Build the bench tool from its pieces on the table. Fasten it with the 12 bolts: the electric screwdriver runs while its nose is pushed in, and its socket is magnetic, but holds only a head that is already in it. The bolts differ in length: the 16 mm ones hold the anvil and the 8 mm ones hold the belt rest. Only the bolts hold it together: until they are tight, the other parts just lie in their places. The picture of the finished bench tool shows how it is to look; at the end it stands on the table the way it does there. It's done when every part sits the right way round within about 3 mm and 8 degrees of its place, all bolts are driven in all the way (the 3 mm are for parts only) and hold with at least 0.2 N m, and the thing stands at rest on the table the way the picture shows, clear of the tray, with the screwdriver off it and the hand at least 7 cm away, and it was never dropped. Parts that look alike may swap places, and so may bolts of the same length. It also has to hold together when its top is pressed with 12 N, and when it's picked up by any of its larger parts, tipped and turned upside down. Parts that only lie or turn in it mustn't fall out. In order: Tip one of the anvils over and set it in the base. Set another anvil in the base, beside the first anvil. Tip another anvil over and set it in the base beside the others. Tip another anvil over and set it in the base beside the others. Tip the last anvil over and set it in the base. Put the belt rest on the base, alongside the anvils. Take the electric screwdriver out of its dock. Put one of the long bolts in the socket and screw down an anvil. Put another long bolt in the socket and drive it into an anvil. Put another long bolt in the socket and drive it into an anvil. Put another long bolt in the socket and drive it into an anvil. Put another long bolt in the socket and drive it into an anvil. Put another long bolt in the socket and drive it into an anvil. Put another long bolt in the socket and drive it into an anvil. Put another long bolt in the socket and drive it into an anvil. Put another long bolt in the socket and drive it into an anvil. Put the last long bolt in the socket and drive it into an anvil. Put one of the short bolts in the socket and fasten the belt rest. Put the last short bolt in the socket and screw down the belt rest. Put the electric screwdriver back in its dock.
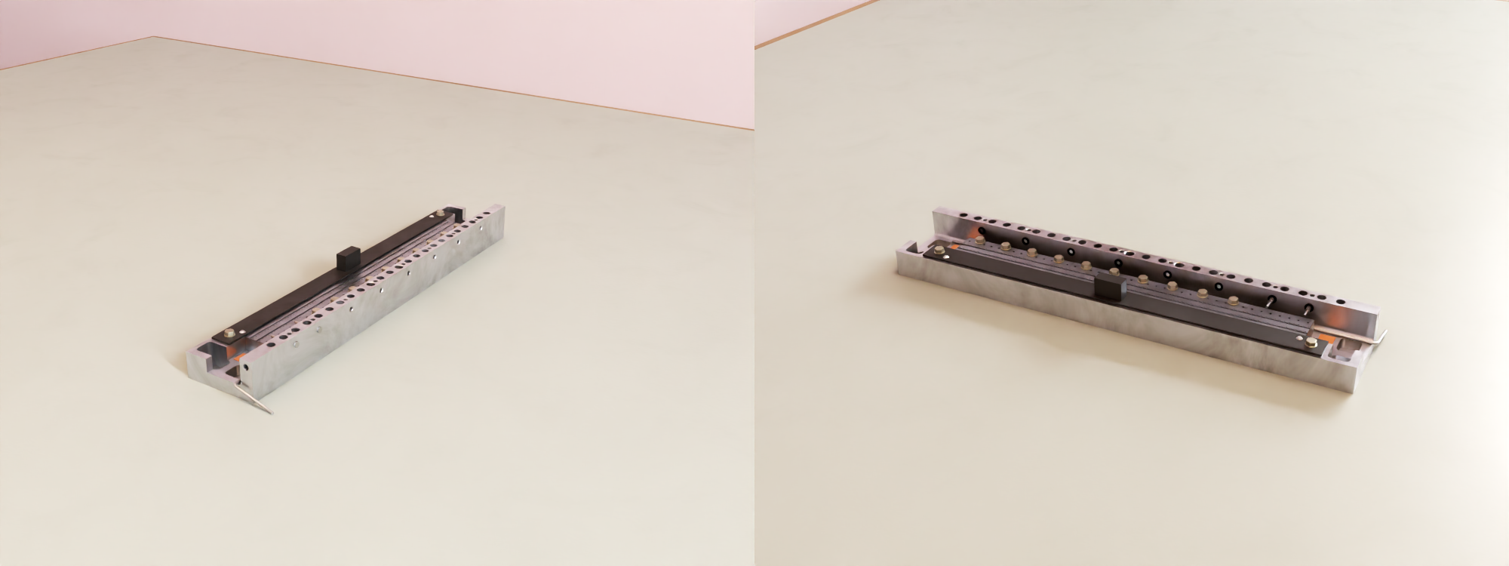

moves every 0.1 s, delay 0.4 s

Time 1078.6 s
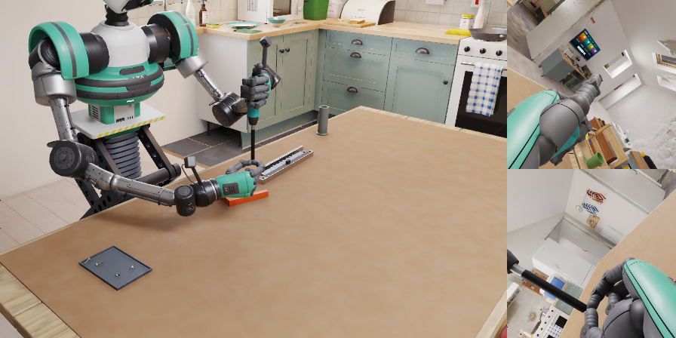C524 R499621542541483590590495458000t517540607i519552608m507545563r490543556l478542551e380619537 L486567532421496438438502579000t565404579i522454581m505456582r488463578l471449578e479617646

hold
hold
Ri505482482
hold
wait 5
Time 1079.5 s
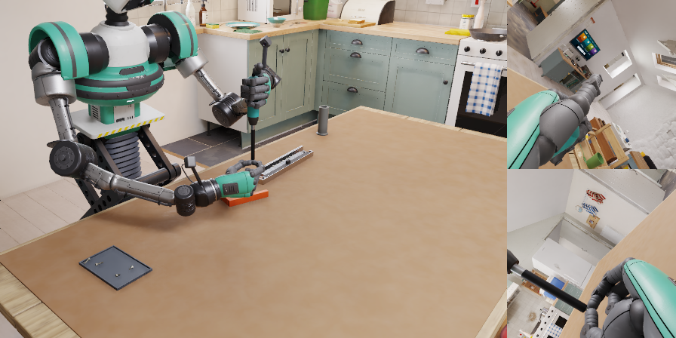C524 R499621542541483590590495458000t517540607i519552608m507545563r490543556l478542551e380619537 L487567532421496438438502579000t565404579i522454581m505456582r488463578l471449578e479617646

hold
hold
hold
hold
hold
hold
hold
hold
hold
hold
hold
hold
hold
hold
hold
hold
hold
hold
Ri505482482
hold
hold
hold
hold
hold
hold
hold
hold
hold
hold
hold
hold
hold
hold
hold
Rt503514494
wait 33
Rt502512494i504483484
Rt501506498i502491494
Rt500499500i500501500
hold
Rt500498500i500502500
Rt500497500i499503500
Rt500496500i499505500
